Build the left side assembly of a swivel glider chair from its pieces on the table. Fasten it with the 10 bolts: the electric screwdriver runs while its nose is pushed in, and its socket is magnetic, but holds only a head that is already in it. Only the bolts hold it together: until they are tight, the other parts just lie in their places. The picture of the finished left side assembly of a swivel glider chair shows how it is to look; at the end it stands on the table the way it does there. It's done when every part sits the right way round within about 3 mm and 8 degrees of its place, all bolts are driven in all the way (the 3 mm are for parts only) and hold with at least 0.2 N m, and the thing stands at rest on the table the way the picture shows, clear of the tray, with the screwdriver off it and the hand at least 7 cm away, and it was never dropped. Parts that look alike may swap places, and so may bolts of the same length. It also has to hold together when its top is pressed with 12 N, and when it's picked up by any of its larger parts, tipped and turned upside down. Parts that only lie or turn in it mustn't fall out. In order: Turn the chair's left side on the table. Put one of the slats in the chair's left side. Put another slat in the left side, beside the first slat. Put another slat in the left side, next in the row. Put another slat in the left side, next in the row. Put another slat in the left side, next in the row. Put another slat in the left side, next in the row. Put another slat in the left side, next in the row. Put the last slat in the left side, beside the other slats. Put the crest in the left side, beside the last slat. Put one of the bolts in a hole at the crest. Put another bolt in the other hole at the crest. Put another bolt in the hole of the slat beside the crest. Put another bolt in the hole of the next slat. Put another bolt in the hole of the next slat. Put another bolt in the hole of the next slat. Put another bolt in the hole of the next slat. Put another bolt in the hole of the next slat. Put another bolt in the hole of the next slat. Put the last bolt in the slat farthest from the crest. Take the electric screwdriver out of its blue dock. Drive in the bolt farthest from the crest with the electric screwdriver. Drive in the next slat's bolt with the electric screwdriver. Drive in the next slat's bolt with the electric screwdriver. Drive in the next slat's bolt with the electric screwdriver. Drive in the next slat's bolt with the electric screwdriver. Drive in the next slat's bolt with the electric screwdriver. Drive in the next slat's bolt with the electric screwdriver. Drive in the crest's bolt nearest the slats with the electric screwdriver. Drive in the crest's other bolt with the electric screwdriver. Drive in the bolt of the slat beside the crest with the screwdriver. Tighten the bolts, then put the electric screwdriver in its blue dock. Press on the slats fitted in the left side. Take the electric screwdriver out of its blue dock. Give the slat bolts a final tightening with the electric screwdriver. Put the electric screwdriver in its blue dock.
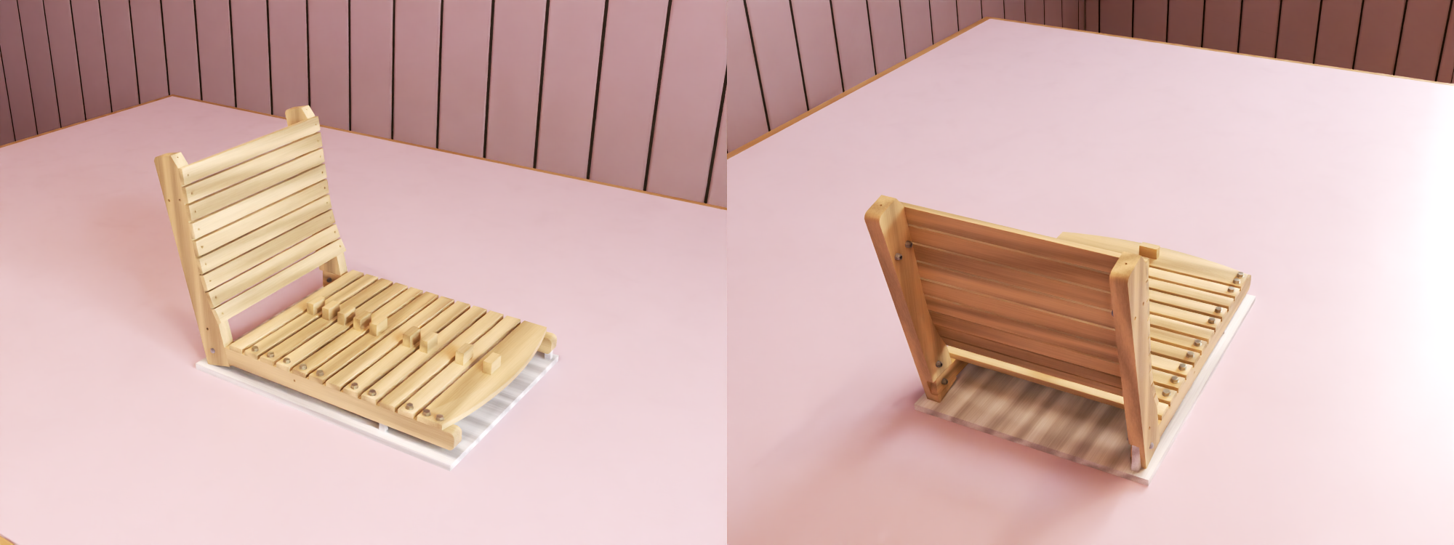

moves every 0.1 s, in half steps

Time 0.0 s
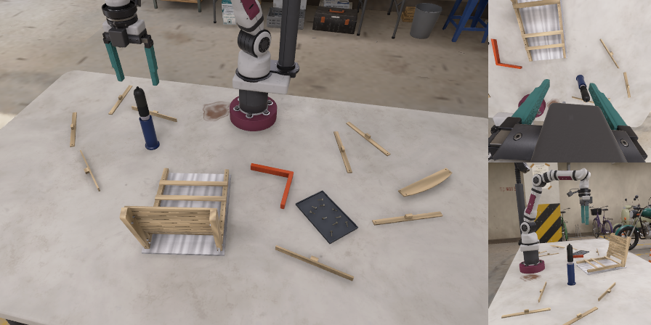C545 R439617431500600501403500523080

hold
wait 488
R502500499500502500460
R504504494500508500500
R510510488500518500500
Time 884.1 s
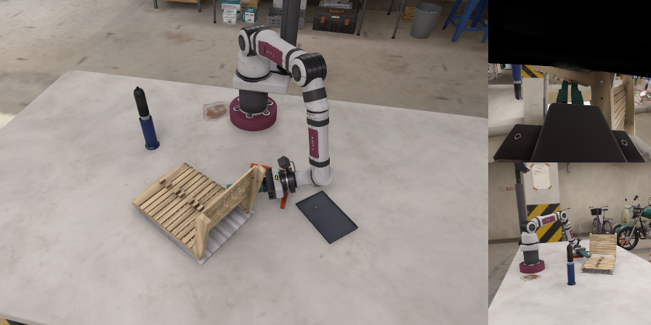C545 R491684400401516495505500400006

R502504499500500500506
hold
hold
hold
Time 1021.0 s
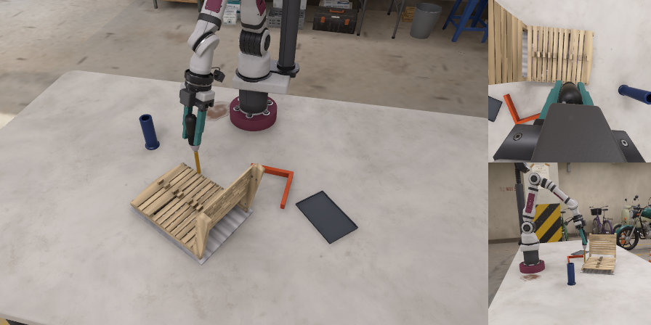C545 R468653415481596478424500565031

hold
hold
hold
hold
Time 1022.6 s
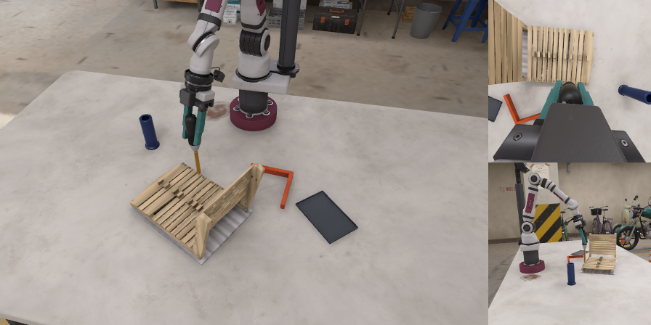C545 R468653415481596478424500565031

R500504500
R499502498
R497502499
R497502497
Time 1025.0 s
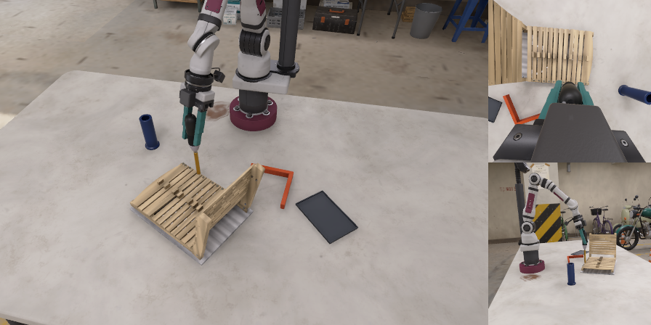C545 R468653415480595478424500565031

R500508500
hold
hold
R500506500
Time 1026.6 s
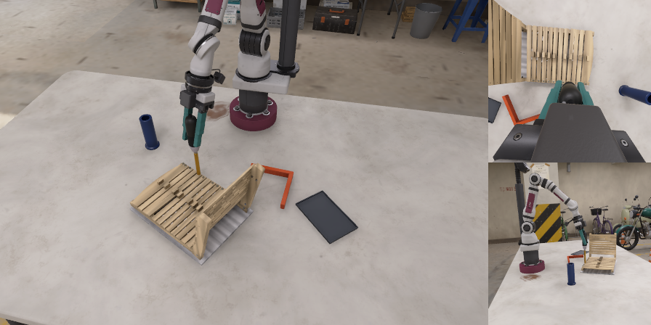C545 R468654415480595478424499565031

hold
hold
hold
R500508500
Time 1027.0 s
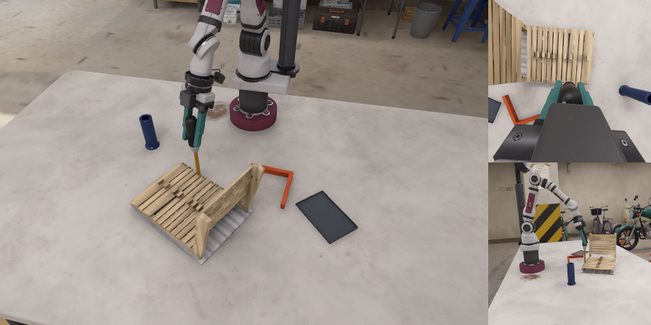C545 R468654415480595478424500565031

hold
hold
hold
hold
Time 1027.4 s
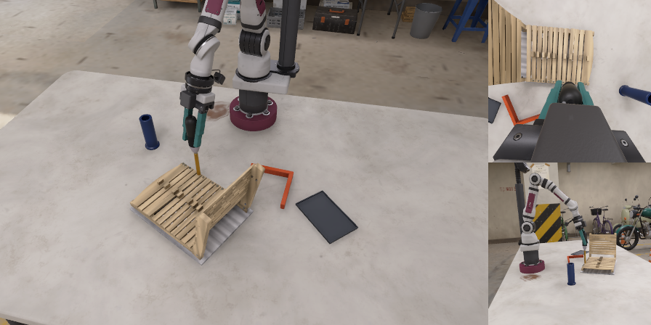C545 R468654415480595478424499565031

hold
hold
R500508500
hold
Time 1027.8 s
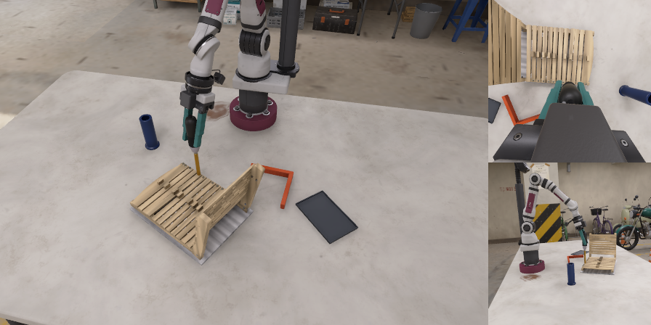C545 R468654415480595478424499565031

R500506500
hold
hold
hold
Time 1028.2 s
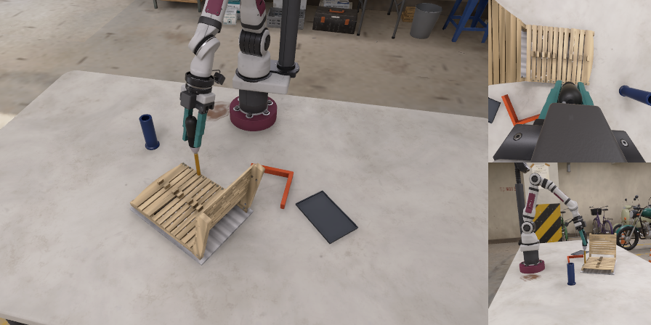C545 R468654415480595477423499564031

hold
hold
hold
hold
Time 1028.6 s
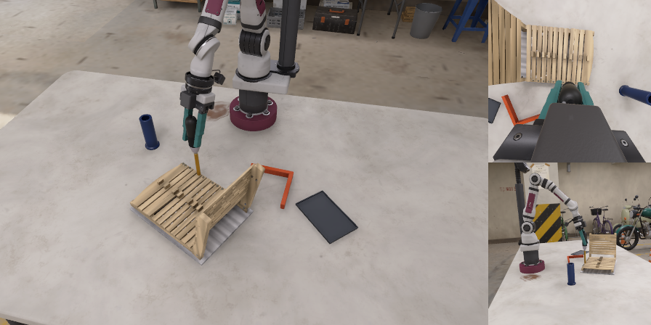C545 R468654415480595478424499565031

hold
hold
hold
hold
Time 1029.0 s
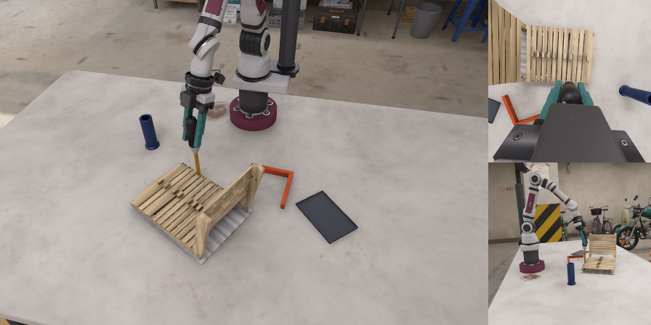C545 R468654415480595478424499565031

hold
hold
hold
hold
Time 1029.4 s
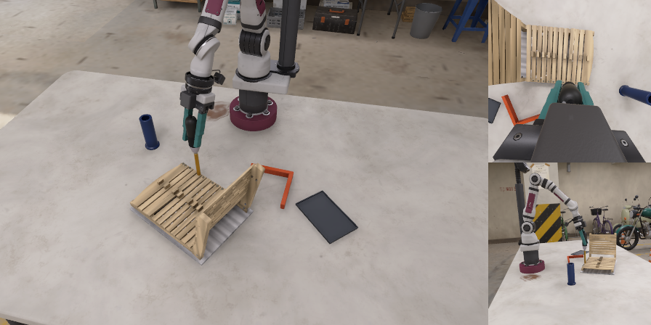C545 R468654415480595478424499565031

R497504499
R493498492502500499500
R487496483507500495500
R477500474513500489500
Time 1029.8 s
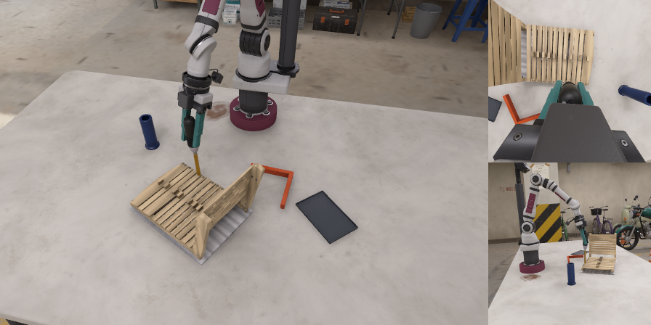C545 R467654414483597481424499565031

R471506468518500485500
R467508465521500481500
R473510468521500481500
R480512476517500483500
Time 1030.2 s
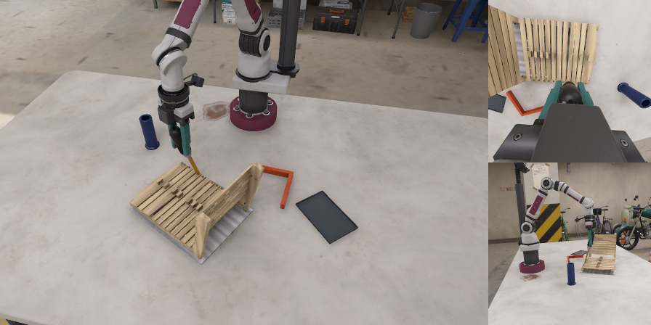C545 R462655408499600500424499565031

R487510483511502489500
R493502492506502493500
R498494494
R499486496498500501500
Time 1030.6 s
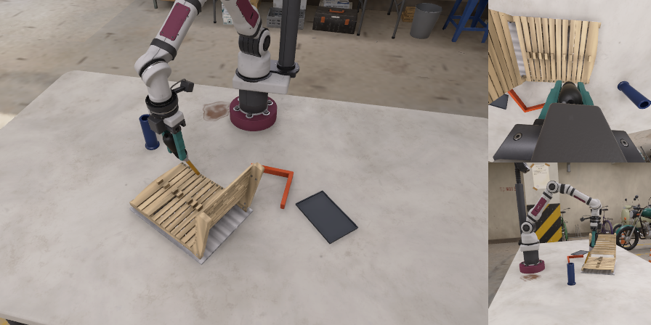C545 R460656406505600507424499565031

R499480498496500501500
R498480505495500504500
R499482513492500507500
R500484523487500511500
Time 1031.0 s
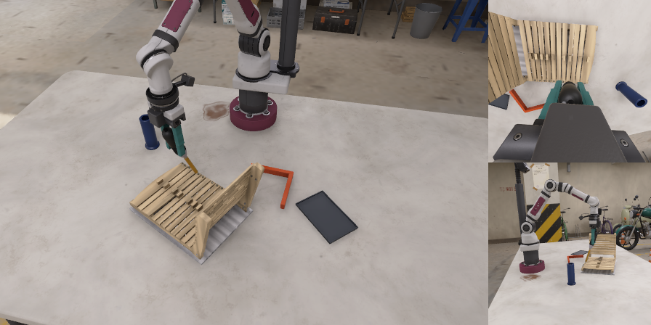C545 R460653407501600503424499565031

R500484532482500515500
R500484539479500519500
R501486540477500519500
R502490538479500519500
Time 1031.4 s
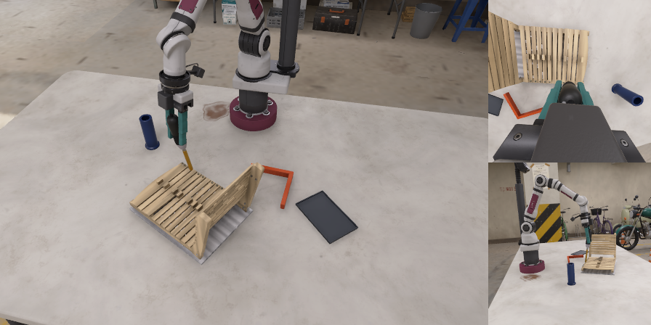C545 R460650414488598487424500565031

R502496533484500515500
R501502525489500511500
R499506515493500505500
R500504506
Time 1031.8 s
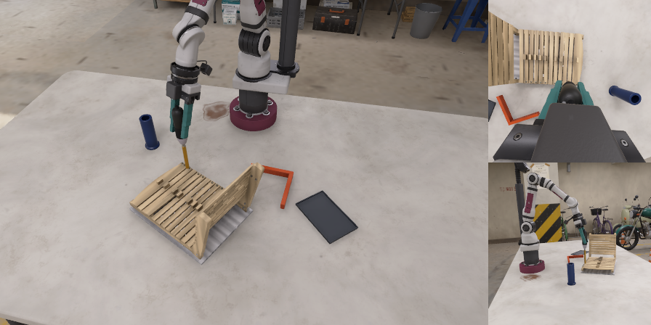C545 R460650420481596478424500565031

R501500502500500500500
hold
hold
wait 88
R501498502
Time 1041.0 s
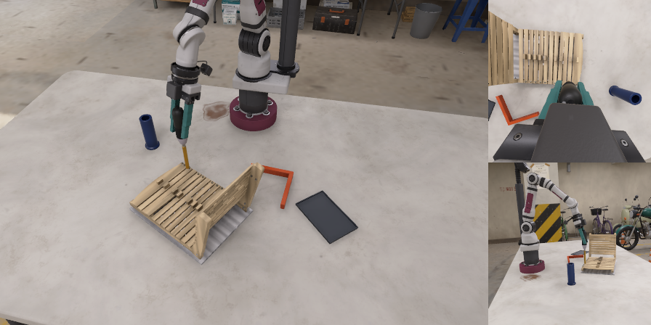C545 R460651420481596478424500565031

R503498507
R505500513
R504502511
R502504506
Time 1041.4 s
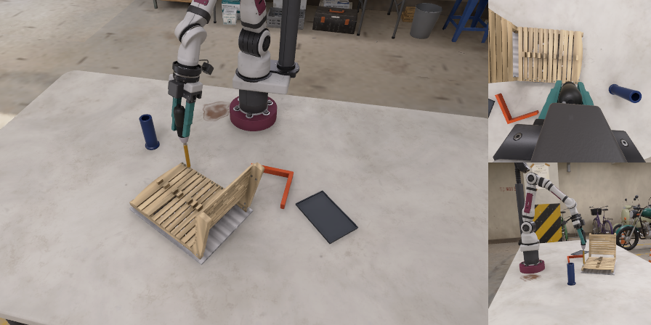C545 R461651422481595477424500565031

R500506500
R500506500
R500506500
R501508502
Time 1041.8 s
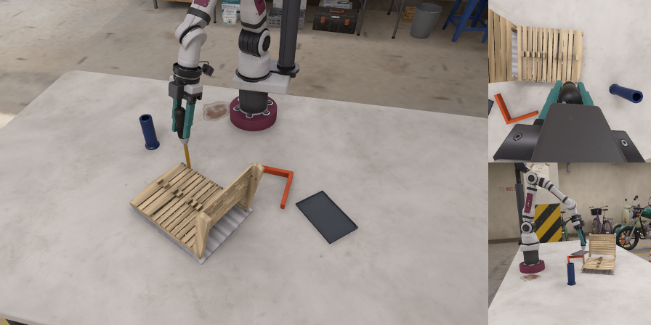C545 R461652422481595478424500565031

R500510500
R500510500
hold
hold
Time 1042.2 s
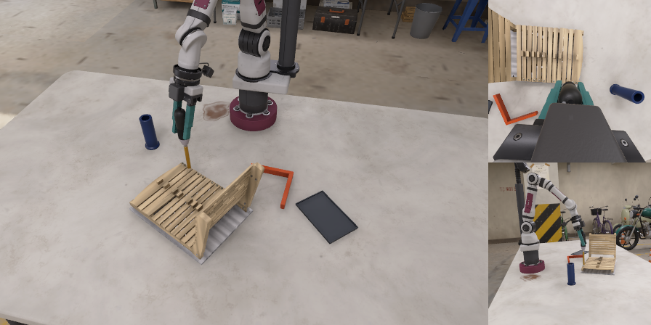C545 R461653422481596478424500565031

hold
hold
hold
hold
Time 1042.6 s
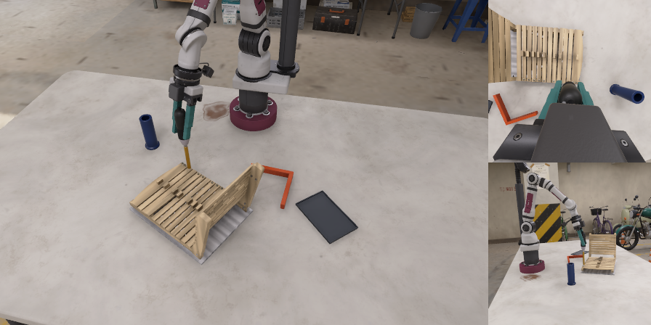C545 R461653422481596478424500565031

hold
hold
hold
hold
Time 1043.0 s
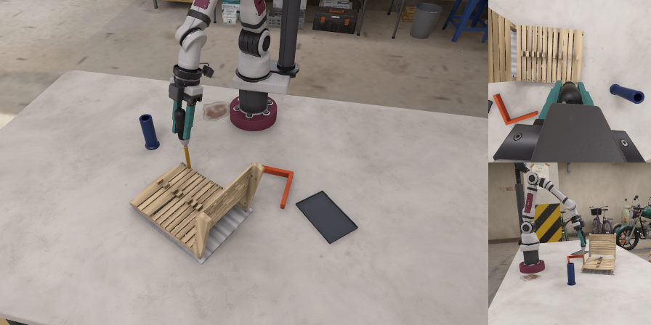C545 R461653422481596478424500565031

hold
hold
hold
hold
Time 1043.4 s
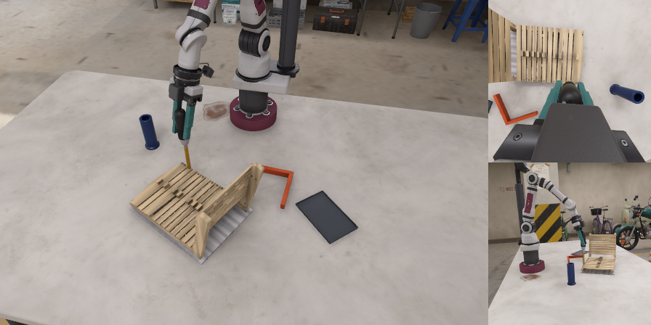C545 R461653422481596478424500565031

hold
hold
hold
hold
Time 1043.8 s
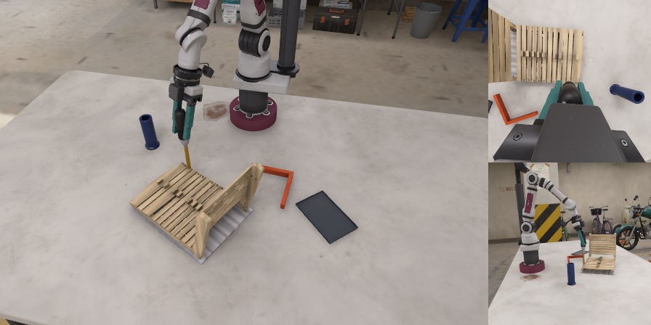C545 R461653422481596478424500565031

hold
R499504498
R495502493502500499500
R487500483505500496500
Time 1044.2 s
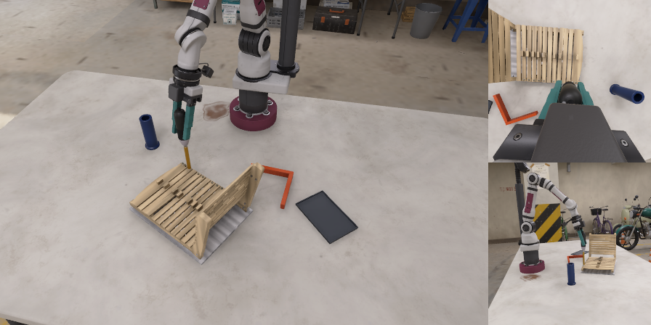C545 R461653421481596479424500565031

R477504474513500489500
R470508467518500485500
R469512463521500481500
R472512466521500483500
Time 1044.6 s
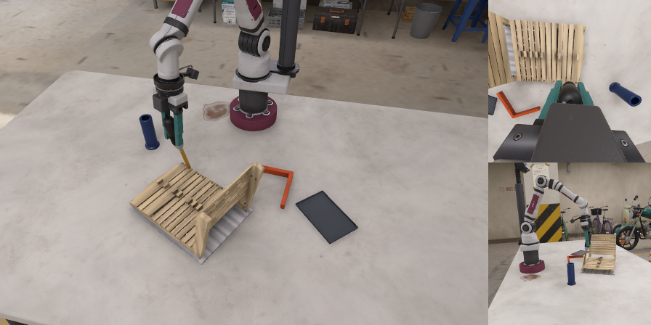C545 R456654416495600495424499565031

R479512474518500485500
R485510482512500487500
R492504490505500492500
R496496495
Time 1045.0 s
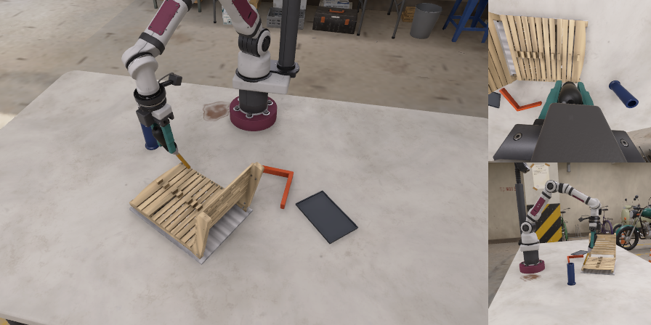C545 R453656412505600507424499565031

R499486496
R497478499497500503500
R500476506494500507500
R506480515489500511500
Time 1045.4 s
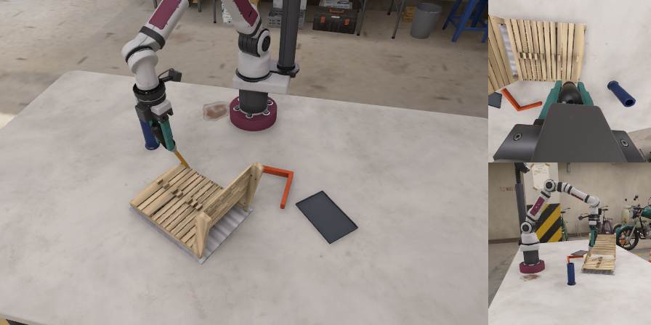C545 R452652412503600504424499565031

R510480526482500515500
R513482534476500520500
R514488537474500521500
R514496535476500520500
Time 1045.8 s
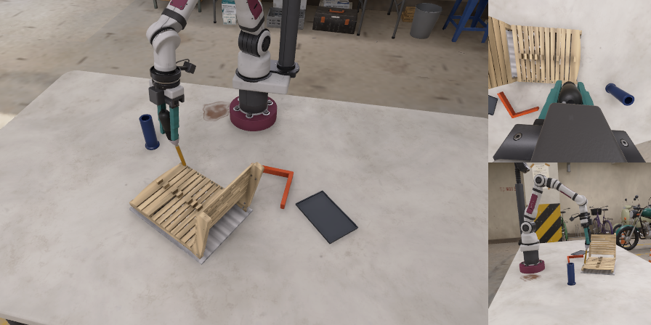C545 R455650418489599487424500565031

R510502526482500515500
R506506517489500511500
R504504509
hold
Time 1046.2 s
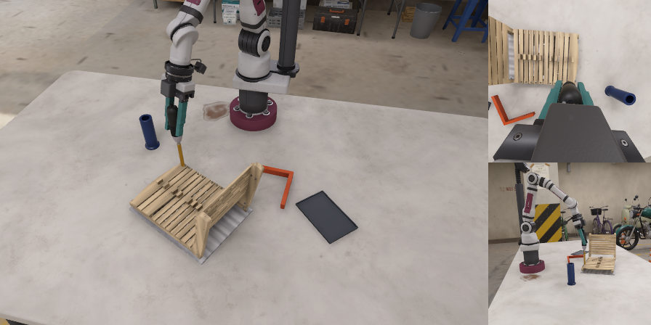C545 R456651422481596478424500565031

hold
hold
hold
hold
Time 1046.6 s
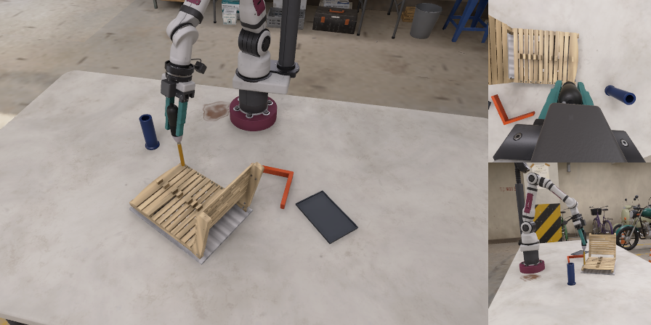C545 R456651422481596478424500565031

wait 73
R501498502
R505498509
R506498510
R505500507
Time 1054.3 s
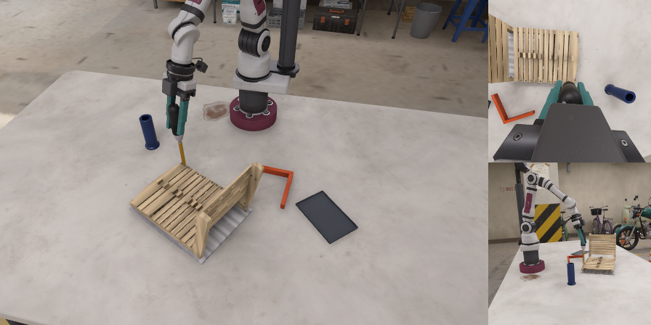C545 R457650424481596478424500565031

R501504504500500500500
R501508502
R500510500
R500512500
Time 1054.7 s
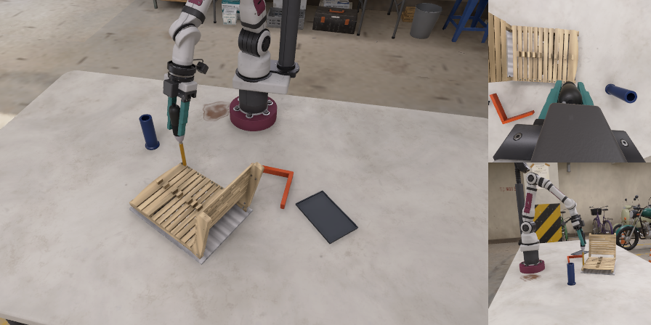C545 R457652424481596478424500565031

R500512500
R500510500
hold
hold
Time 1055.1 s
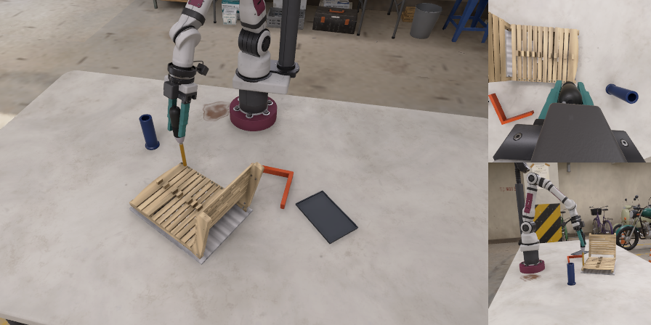C545 R457653424481596478424500565031

R500506500
hold
R500508500
hold
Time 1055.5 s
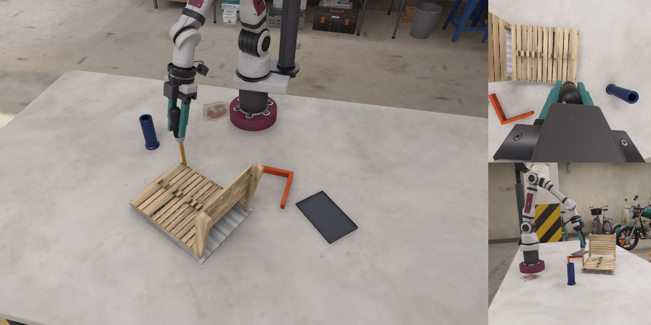C545 R457653424481596478424500565031

hold
hold
R500506500
R500508500
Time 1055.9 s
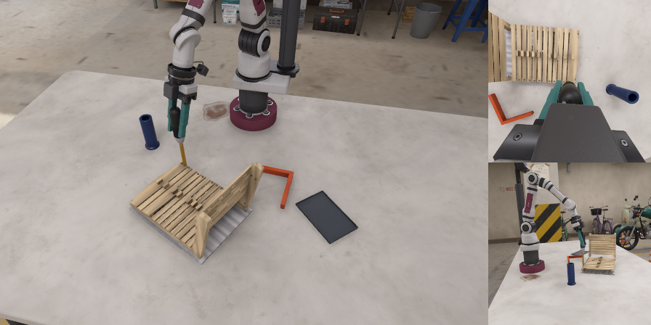C545 R457653424481596478424500565031

hold
hold
hold
hold
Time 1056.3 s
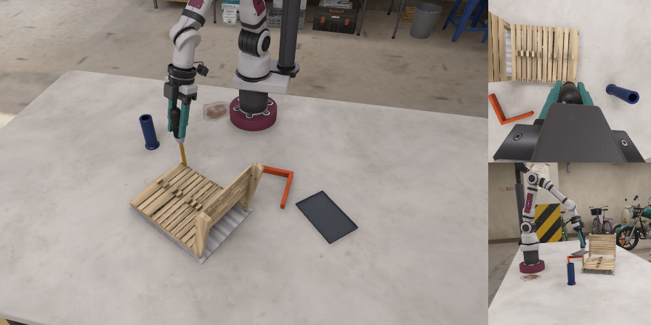C545 R457654424481596478424500565031

hold
R500508500
hold
hold
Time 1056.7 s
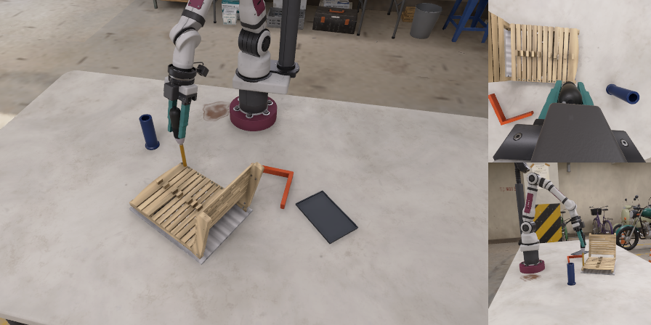C545 R457654424481596478424500565031

hold
hold
hold
R500508500
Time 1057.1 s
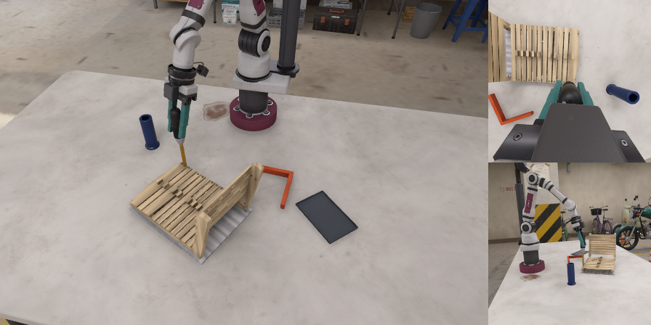C545 R457654424481596478424500565031

hold
hold
hold
hold
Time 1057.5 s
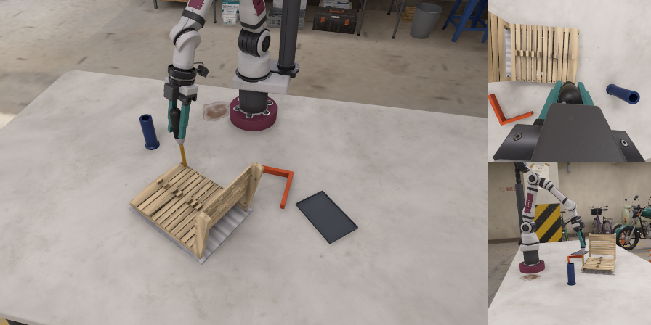C545 R457654424481596478424500565031

hold
hold
hold
R500508500
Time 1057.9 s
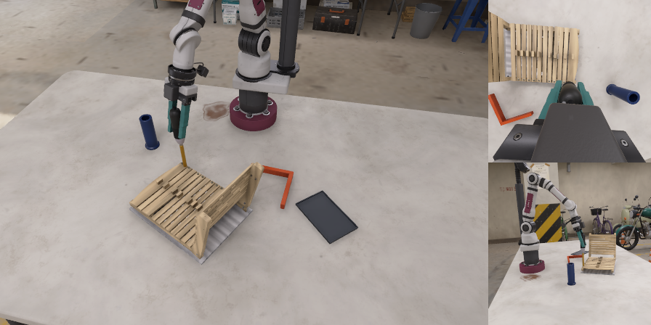C545 R457654424481596478424500565031

hold
hold
hold
hold
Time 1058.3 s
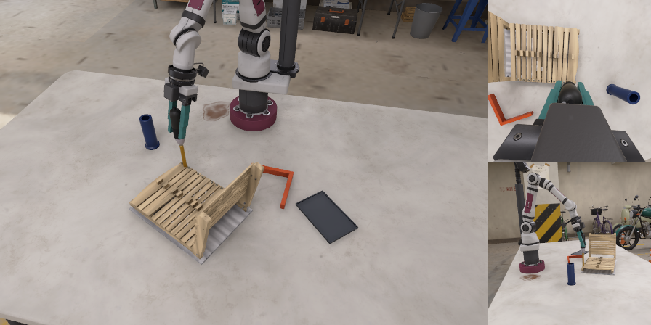C545 R457654424481596478424500565031

hold
hold
hold
hold
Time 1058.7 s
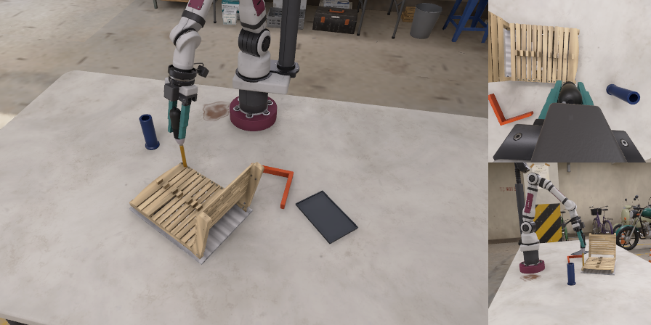C545 R457654424481596478424500565031

hold
hold
R499502496
R494496490501500497500
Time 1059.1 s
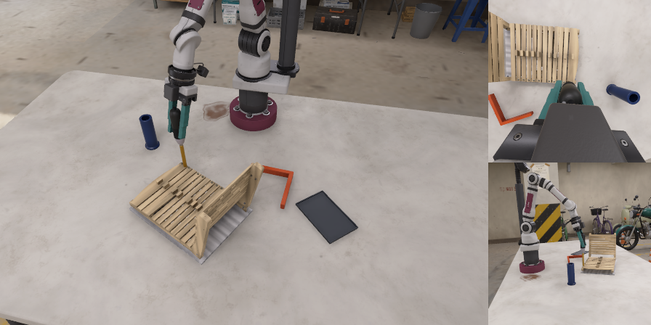C545 R457654424481596479424499565031

R484496480508500493500
R476502471514500486500
R471506464519500482500
R470508462523500481500
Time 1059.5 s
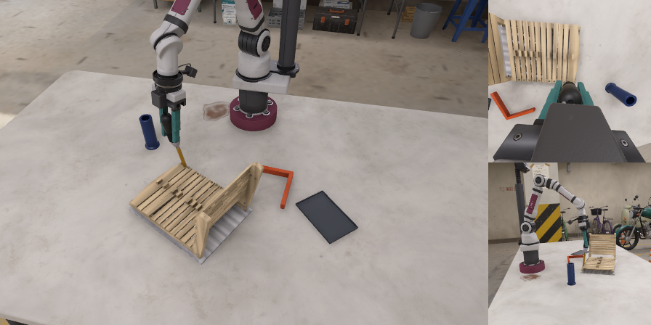C545 R453654419492599492424499565031

R476510466521500481500
R482510477515500483500
R491504487508502488500
R496498495
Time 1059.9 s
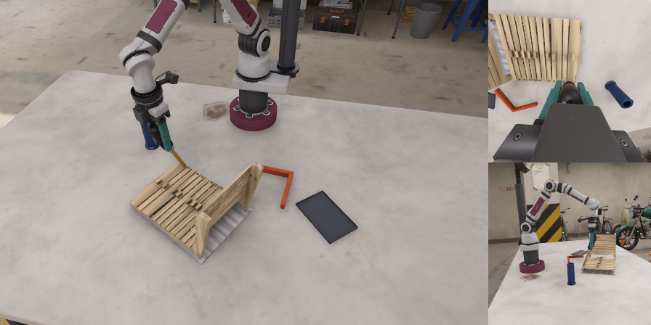C545 R449656415504600507424499565031

R497490497499500498500
R497482499498500501500
R499476503497500503500
R504476509492500507500
